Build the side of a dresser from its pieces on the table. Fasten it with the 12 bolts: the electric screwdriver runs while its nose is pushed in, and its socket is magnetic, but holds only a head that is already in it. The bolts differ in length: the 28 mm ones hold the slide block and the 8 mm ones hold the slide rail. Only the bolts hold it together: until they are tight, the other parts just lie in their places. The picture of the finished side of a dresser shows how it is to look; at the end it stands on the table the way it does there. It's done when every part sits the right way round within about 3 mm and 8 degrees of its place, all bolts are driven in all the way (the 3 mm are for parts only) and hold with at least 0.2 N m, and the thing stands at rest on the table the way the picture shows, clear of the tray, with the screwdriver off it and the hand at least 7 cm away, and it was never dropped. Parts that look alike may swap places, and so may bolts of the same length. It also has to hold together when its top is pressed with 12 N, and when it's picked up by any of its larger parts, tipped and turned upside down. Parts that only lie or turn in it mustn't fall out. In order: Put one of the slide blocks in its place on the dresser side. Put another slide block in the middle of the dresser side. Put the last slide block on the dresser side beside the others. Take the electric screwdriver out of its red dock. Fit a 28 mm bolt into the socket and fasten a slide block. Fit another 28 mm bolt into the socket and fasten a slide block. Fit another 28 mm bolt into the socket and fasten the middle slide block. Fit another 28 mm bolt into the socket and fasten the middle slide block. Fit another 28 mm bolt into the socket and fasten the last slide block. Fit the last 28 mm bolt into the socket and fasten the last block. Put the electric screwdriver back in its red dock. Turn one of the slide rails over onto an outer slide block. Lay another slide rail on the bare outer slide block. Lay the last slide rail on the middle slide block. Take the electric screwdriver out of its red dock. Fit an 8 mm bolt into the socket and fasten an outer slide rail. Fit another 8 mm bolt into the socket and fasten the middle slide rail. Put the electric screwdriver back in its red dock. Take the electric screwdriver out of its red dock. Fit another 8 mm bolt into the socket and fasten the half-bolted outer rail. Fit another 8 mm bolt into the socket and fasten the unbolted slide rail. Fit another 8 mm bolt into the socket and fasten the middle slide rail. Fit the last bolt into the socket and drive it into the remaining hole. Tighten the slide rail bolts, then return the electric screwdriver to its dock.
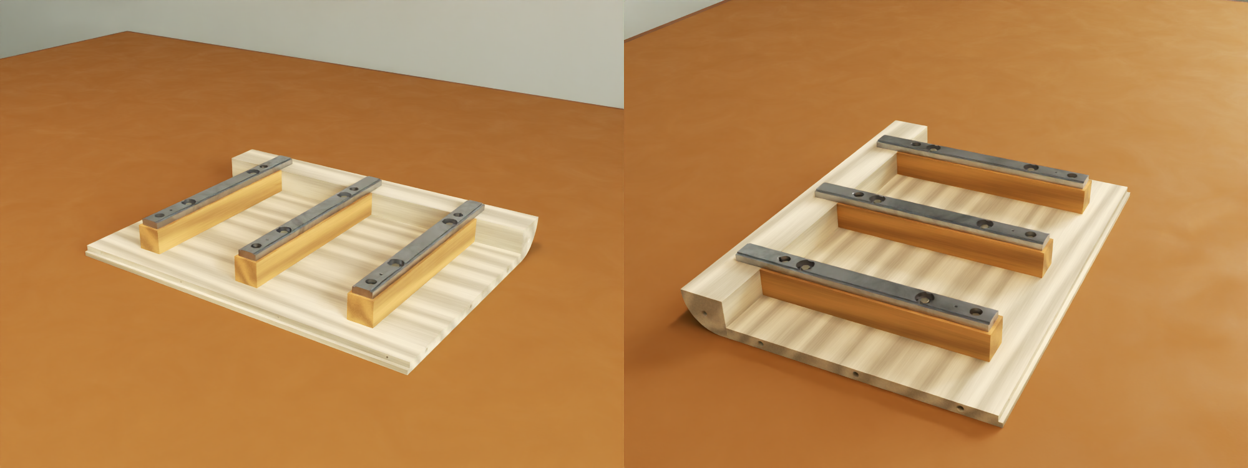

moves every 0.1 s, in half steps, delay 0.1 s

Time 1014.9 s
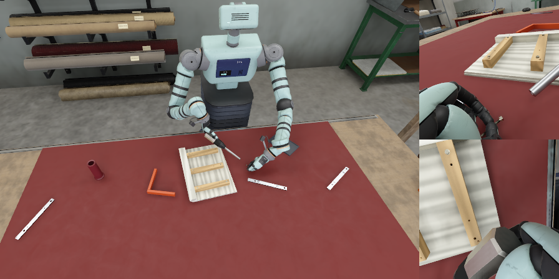C549 R514722444568544442485587547024t509520604i518559605m503554605e454726503 L556746419452583527548500587000t516465590i516455590m506462553e610708497

R513502495
hold
hold
hold
hold
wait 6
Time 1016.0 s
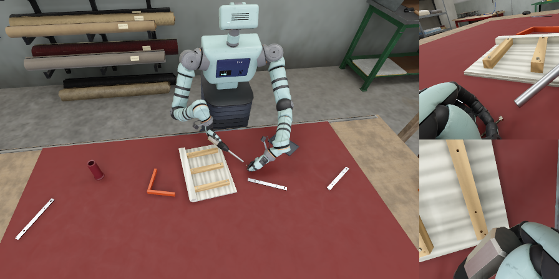C549 R517724442568544441485587547024t509520604i518559605m503554605e458727503 L556746419450582527548500587000t516465590i516455590m506462553e610708497

hold
Ri499484496
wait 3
Lt501490493
Ri499484495
hold
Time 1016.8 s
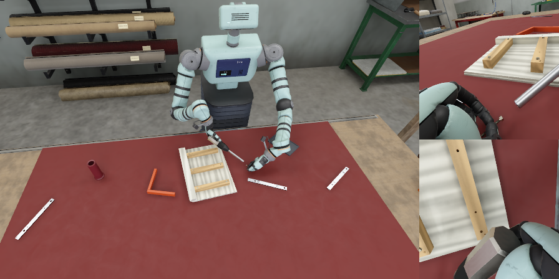C549 R517724442568544441485587547024t509520604i518559606m503554605e458727503 L556746419450582527548500587000t516465590i516455590m506462553e610708497

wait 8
Rt503519495
hold
hold
R504496502
R506498501t504518495
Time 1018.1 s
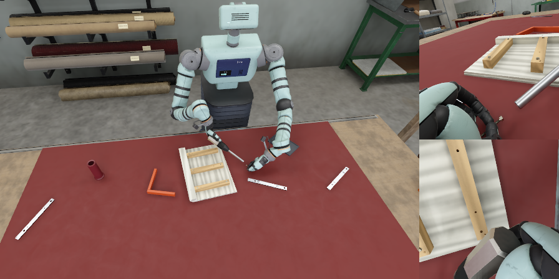C549 R517724442568544441485587547024t508520604i519559606m504554605e458727503 L556746419450582527548500587000t516465590i516455590m506462553e610708497

R508502497
R510504493
R511504494t503519494
R511504496 Li502509495
R507502499 L500494504
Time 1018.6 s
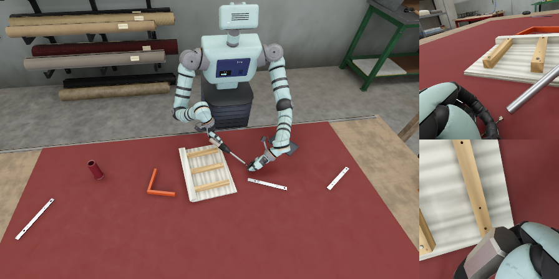C549 R519726440568544441485587547024t509520604i519559606m504554605e461728502 L556746419450582527548500587000t516465590i516455590m506462553e610708497

R504498500
hold
hold
hold
hold
hold
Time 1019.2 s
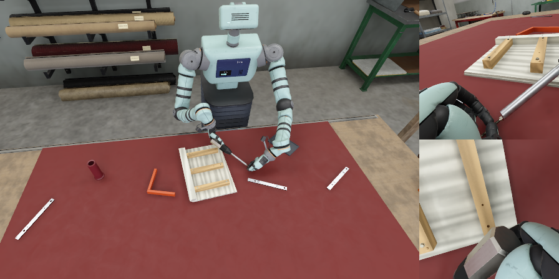C549 R521727439568544441485587547024t509521604i519559606m504554605e462728502 L556746419450582527548500587000t516465590i516455590m506462553e610708497

hold
hold
L501496503
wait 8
R501498503
hold
R501500503
R503500503
R505500502
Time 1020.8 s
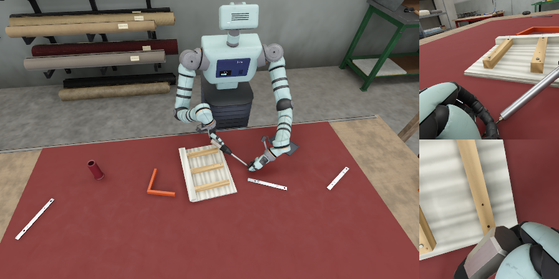C549 R521728439568544441485587547024t509521604i519559606m504554605e463729503 L556746419450582527548500587000t516465590i516455590m506462553e610708497

R505500502e516504503
R506500501
R506500501
R506498501
R507498499
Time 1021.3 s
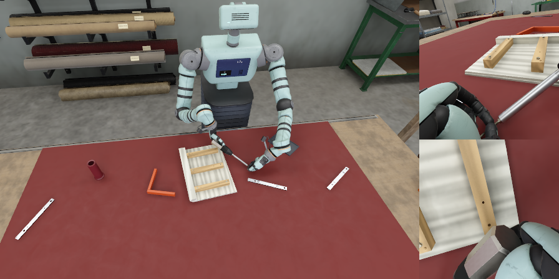C549 R522729439568544441485587547024t509521604i519559606m504554605e465729504 L556746419450582527548500588000t515465590i516454591m506462553e610708497

R508498497t502518495
R507498499
R506498501
R506498501
R507500499m500495498
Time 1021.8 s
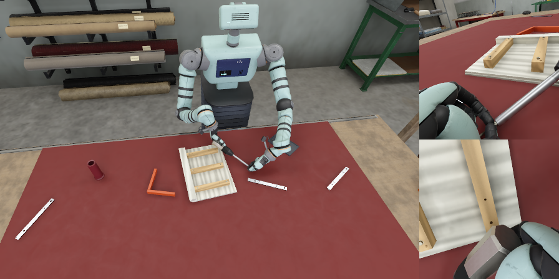C549 R523729439568544441485587547024t509521604i519559606m504554605e466730504 L556746419450582527548500588000t514465590i516454591m506462553e610708497

R508500497
R508500497
R509498500i498483495
R509498500
hold
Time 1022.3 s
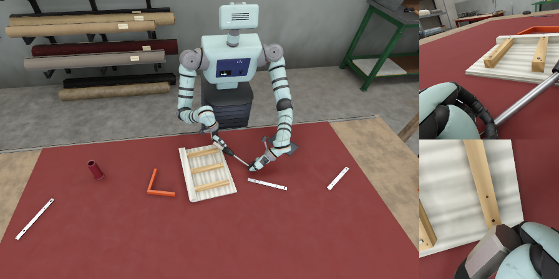C549 R524730438568544441485587547023t509521603i519560606m503554605e467730504 L557746419450582527548500588000t514465589i516454591m506462553e610708497

R507498499
hold
hold
R504496502t504517495
R501494503
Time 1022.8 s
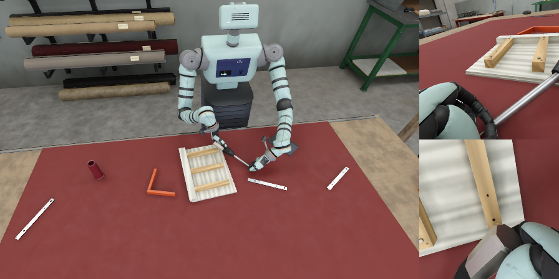C549 R524730438568544441485587547023t508521603i518560606m503554605e467730504 L557746419450582527548500588000t514465589i516454591m506462553e610708497

R498494504
R498494504
R498494504
R499494502
Rt502518495
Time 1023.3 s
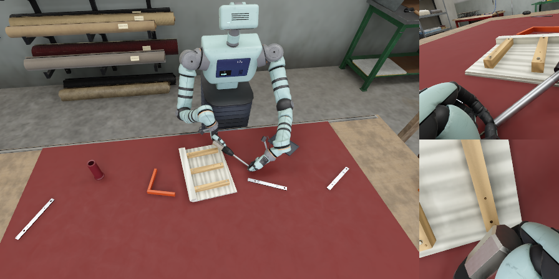C549 R523729439568544441485587547024t510521603i518560606m503554605e466730504 L556746419450582527548500588000t514465589i516454591m506462553e610708497

hold
R501496503
Lt503490494
hold
Lt502494497i501505497
Lt500499500i500501500
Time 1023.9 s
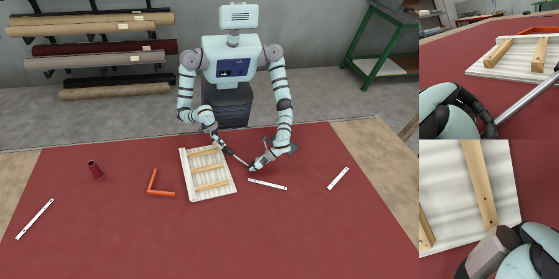C549 R523729439568544441485587547024t509521603i518560606m503554605e466729504 L556746419450582527548500588000t514465589i516454591m506462553e610708497

Lt500501500i500499500
Lt500502500i500498500
Lt500503500i500497500
Lt500504500i499497500
Li499496500
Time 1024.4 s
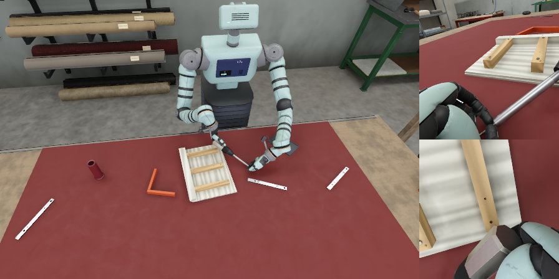C549 R523729439568544441485587547024t509521603i518560606m503554605e466729504 L556746419450582527548500588000t514468590i515452591m506462553e610708497

hold
L498498504t500501500m500500501
Lt500502500m500501504
Lt500502501i500500501m500502506
Lm500501506
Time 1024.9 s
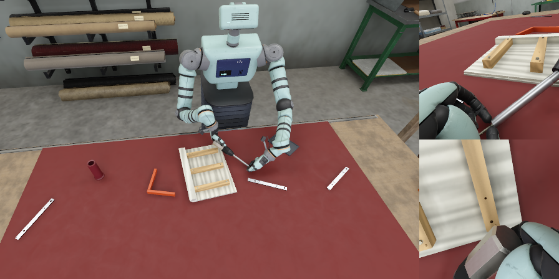C549 R523729439568544441485587547024t509521603i518560606m503554605e466729504 L556746419450582527548500587002t514470590i515449591m506463555e610708497

Lm499500505
R499494502
R496492505t502517495
R491490509 Lm500500502
R485490513
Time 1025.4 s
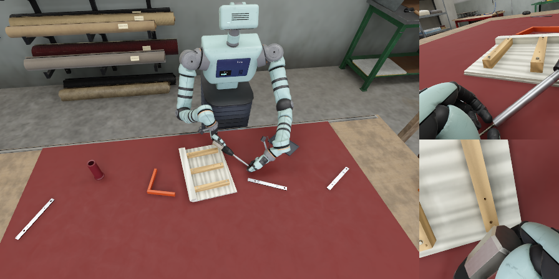C549 R523729439568544441485587547024t509521603i518560606m503554605e466729503 L556746419450582527548500587003t514472591i515449592m505463561e610708497

R481488513
R481486513
R482484511e488498501
R484486510
R490490508
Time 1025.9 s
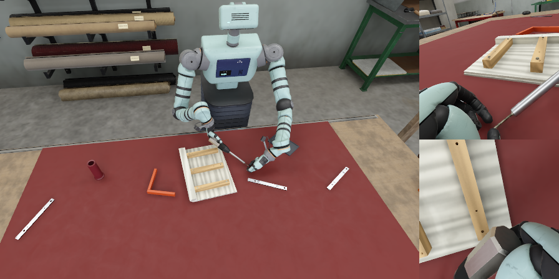C549 R518727442568544441485587547024t509521603i518560606m503554605e461729505 L556746419450582527548500587003t514472591i515449592m505464563e610708497

R493494506
hold
hold
R501494503
hold
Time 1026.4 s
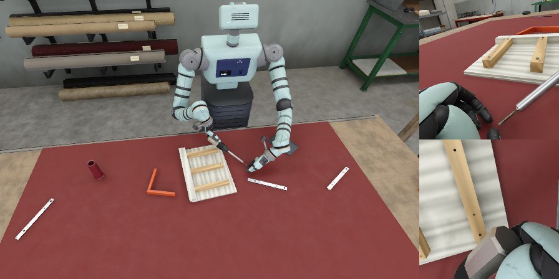C549 R517726443568544441485587547024t509521603i518560606m503554605e459729505 L556746419450582527548500587003t514472591i515449592m505464563e610708497

hold
hold
hold
hold
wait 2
Rt502517495
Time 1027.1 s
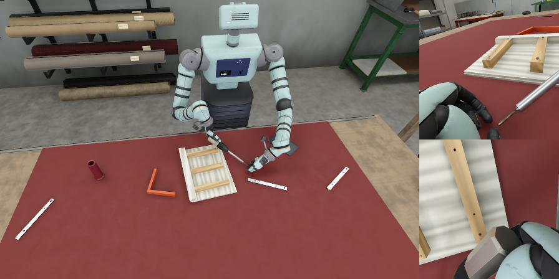C549 R517726443568544441485587547024t509521603i518560606m503554605e459729505 L556746419450582527548500587003t514472591i515449592m505464563e610708497

hold
hold
hold
hold
hold
hold
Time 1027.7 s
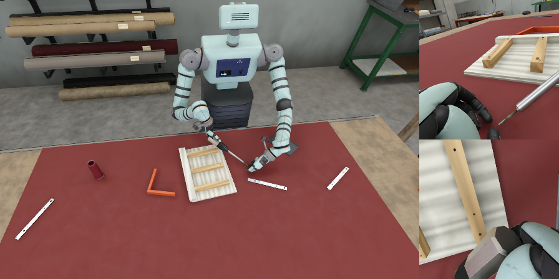C549 R517726443568544441485587547024t509521603i518560606m503554605e459729505 L556746419450582527548500587003t514472591i515449592m505464563e610708497

hold
hold
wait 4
R497490503 L501490503i500501500
R490484507 L499482502
R486470511500502500500 L500466504
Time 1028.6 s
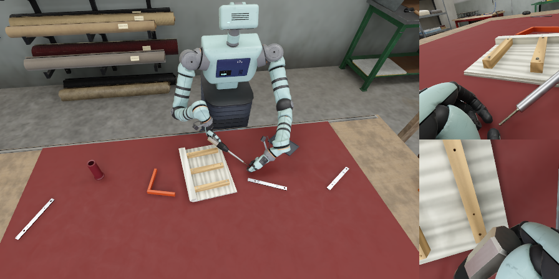C549 R517726443568544441485587547024t509521603i518560606m503554605e458728504 L556746419450582527548500587003t514472591i515449592m505464563e610708497

R482454516502508501500 L506448507
R488442521504514502500 L518436515499498497500
R499436526505522504500e462444448 L530434522498496495500
R508434526506530505500 L548444535496496489500
R513438524509534504500 L568456548495494487500
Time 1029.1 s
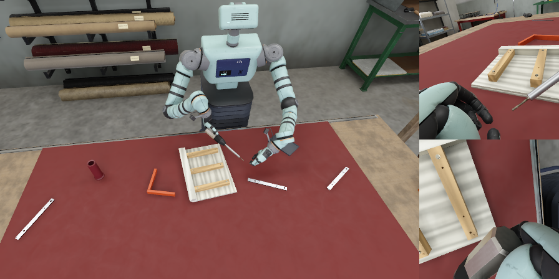C549 R513714447561546435489585551024t509521603i518560606m503554605e448719497 L559733421452584525547500588002t514472591i515449592m505464563e618706499

R516450523511534505500 L581466554493492486500
R518462519511536505500 L585470556492492483500
R519470517512536503500e511436452 L584470558492492483500
R519476515512534503500 L582470557495492482500
R518480513512534503500 L581470554495492482500e558480550
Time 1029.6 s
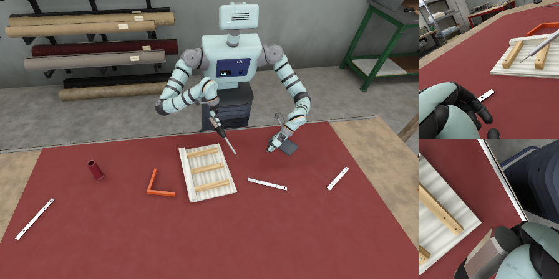C549 R517703452534555424504580560024t508521603i518559606m503554605e444698481 L580724434463592515540501592002t514472591i515449592m505464563e639705512

R519480511510534502500 L581468550495492482500
R519480511511536500500 L581464550495492482500
R520482509511536500500 L580464551495492482500
R520482505511534500500 L578464551497492481500
R522482501513534499500 L578464551497490481500e541460556
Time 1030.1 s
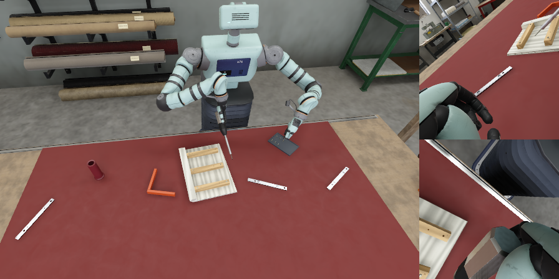C549 R521700454507564423523574563024t508521603i518559606m503554605e450682471 L603716448478597506532501595002t514472591i515449592m505464563e656697528

R519482497512534499500 L577466552496490480500
R516482498512534499500e528474486 L576466554496492480500
R516482498512534499500 L572468550497492483500
R515482496511534496500 L564470542498492484500
R513482495511534496500 L548476530499494488500
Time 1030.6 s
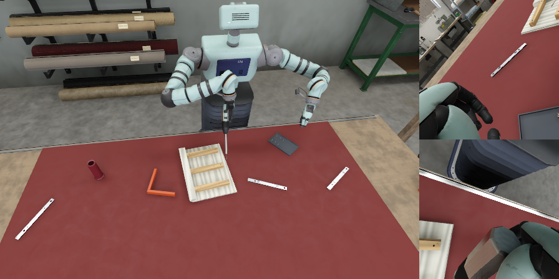C549 R527696453481573435547565560024t508521603i518559606m503554605e459670466 L626707462496600500523501597002t514472591i515449592m505464563e667682549

R510482492511534496500m500495499 L529484519499498493500
R509484489511534496500 L515490511
R508484488511534496500
R508482488510534493500
R506484487510534493500m501495498
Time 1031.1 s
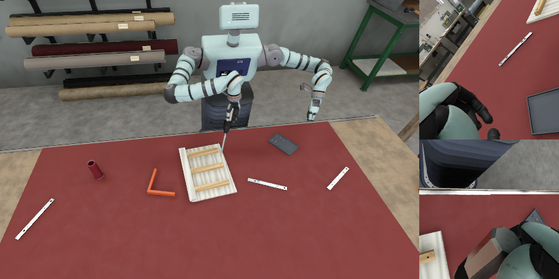C549 R529693451466580450565558549024t508521603i518559606m503554606e462664465 L632704465500600500521500598002t514472591i515449592m505464563e668680553

R504484486510534493500
R504482486510534493500e505496498
R501482487509534491500
R497484488509534491500
R495484487509534491500
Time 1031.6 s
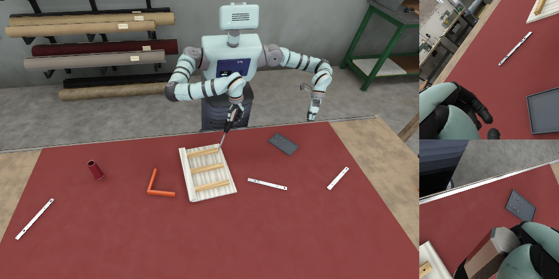C549 R531690447459587471582549530024t508521603i518559606m503554606e463661464 L632704465500600500521500598002t514472591i515449592m505464563e668680553

R493486486509534491500
R493486486507534490500
R491488487507534490500
R489488486507534490500
R487486485507534490500t503518495
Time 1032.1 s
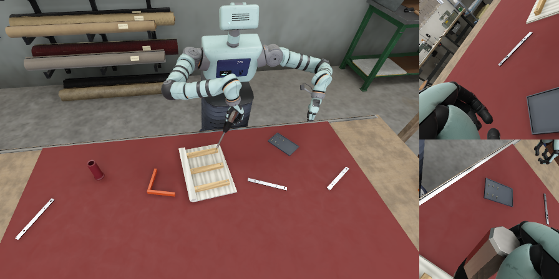C549 R529688443461592492592540504024t508521603i518559606m503554605e459659465 L632704465500600500521500598002t514472591i515449592m505464563e668680553

R487486485506534487500
R486488487504534486500
R483490490503534488500t504518495
R482490492503534488500
R479490493504534486500i500483495
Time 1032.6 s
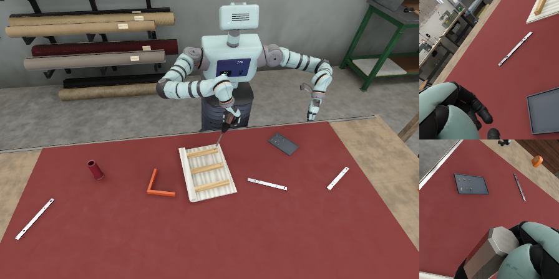C549 R527686440472596508592529476024t508520603i518559606m503554605e453659467 L632704465500600500521500598002t514472591i515449592m505464563e668680553

R478490495504534486500e470512513
R477490496501534487500
R476492496501534487500i498484495
R475492497499534487500
R476492500499534487500
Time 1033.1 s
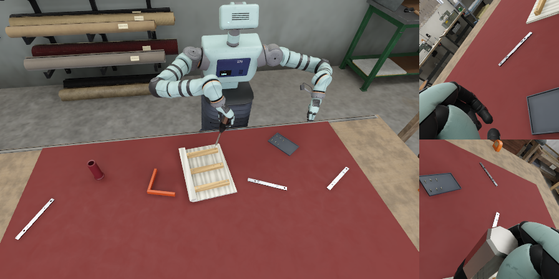C549 R521685438489598518583519447023t508520603i520558606m504554605e443661471 L632704465500600500521500598002t514472591i515449592m505464563e668679553

R477492503499534487500t505518495
R476490505498534486500
R477492507498532486500
R477494512495532487500
R480500511496530489500
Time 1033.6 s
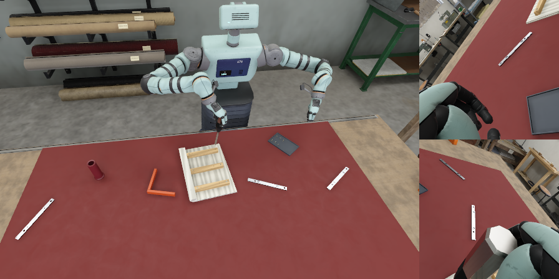C549 R516684438507598516563508423023t508520603i519559606m504554605e433660478 L632704465500600500521500598002t514472591i515449592m505464563e668680553

R485510509497522492500t505518495
R491514505498514495500
R494514504499508497500
R497508503
hold
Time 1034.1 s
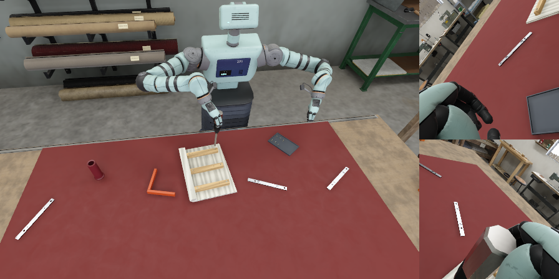C549 R513687439517598511548502412023t509520604i519559606m504554605e427661483 L632704465500600500521500598002t514472591i515449592m505464563e668680553

hold
hold
hold
hold
hold
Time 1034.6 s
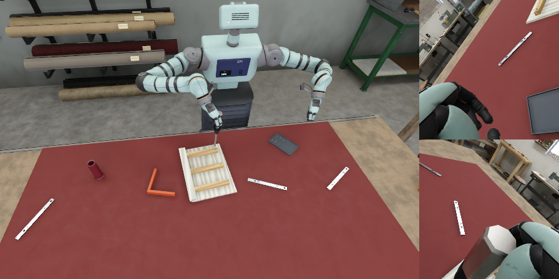C549 R513688439517598511548502412023t509520604i519559606m504554605e427662483 L632704465500600500521500598002t514472591i515449592m505464563e668680553

hold
hold
Rm500496499
hold
hold
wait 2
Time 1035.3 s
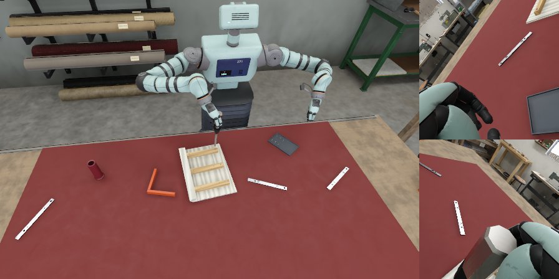C549 R513688439517598511548502412023t509520604i519559606m503553605e427662483 L632704465500600500521500598002t514472591i515449592m505464563e668680553

hold
hold
hold
hold
hold
hold
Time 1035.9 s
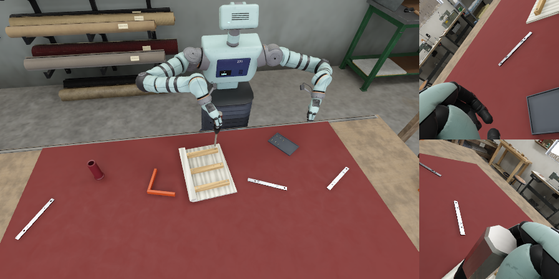C549 R513688439517598511548502412023t509520604i519559606m503553605e427662483 L632704465500600500521500598002t514472591i515449592m505464563e668680553

hold
hold
hold
hold
hold
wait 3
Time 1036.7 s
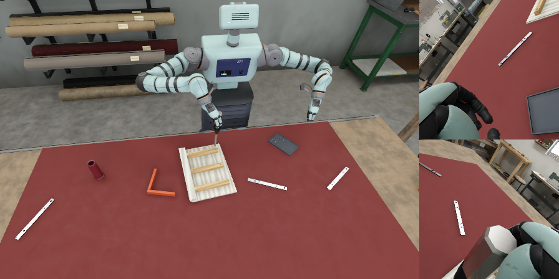C549 R513688439517598511548502412023t509520604i519559606m503553605e427662483 L632704465500600500521500598002t514472591i515449592m505464563e668680553

Rt505519495
hold
hold
hold
hold
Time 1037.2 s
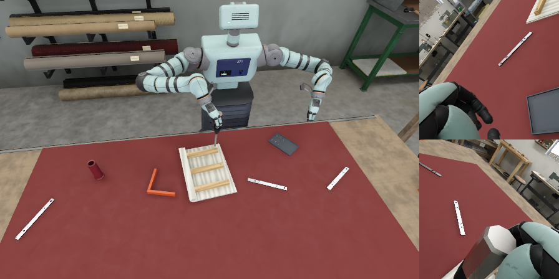C549 R513688439517598511548502412024t510520604i519559606m503553605e427662483 L632704465500600500521500598002t514472591i515449592m505464563e668680553

hold
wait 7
R498496504501500498500
R496496505502500496500t504519495
R494498508502500495500
R491502509503500493500
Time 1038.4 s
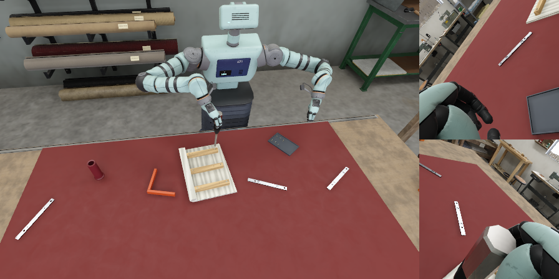C549 R513688439518598512548502412024t510520604i519559606m503553605e426662483 L632704465500600500521500598002t514472591i515449592m505464563e668680553

R491504509502500495500
R495502506502500496500
R499502506
R500500504
hold
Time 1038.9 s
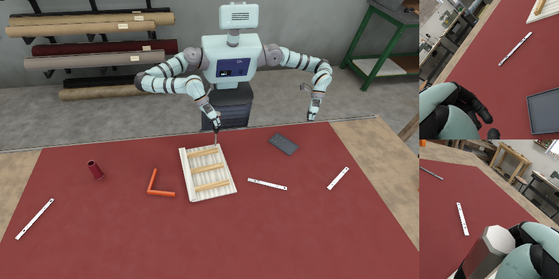C549 R512690441522597514548502412024t510520604i519559606m503553605e424663485 L632704465500600500521500598002t514472591i515449592m505464563e668680553

R499496502t503519495
hold
hold
hold
Ri498484495
